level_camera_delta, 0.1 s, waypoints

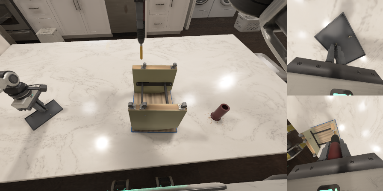R -10 175 443, 0 100 0, 7 0 100, 30. L -509 527 315, 1 100 0, 5 0 -100, 7. Base. Head -4 53. Camera 1305, 0 80 60, 100 0 0

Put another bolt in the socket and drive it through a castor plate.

R500498499500499500490 L500502500500499500501 B500500500 E500496
